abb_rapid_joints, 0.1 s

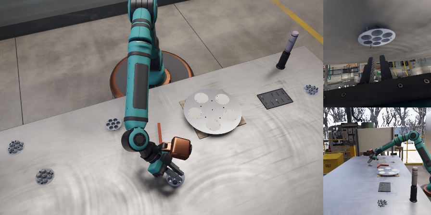R joints 1 24 94 62 57 -105, 923 147 58, 33 73 -60, -93 37 -5, 14. Base. Camera 1384 87 1046, -63 -1 -78, -2 100 0
MoveAbsJ [1.2,23.5,93.6,62.4,57.1,-105.3], vmax, fine, tool0;
g_MoveTo 14.1;
Set_base [0.0,0.0,0.0];

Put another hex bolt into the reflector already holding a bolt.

MoveAbsJ [-3.3,19.1,97.5,54.8,49.4,-94.9], vmax, fine, tool0;
g_MoveTo 18.1;
Set_base [0.0,-0.1,0.0];
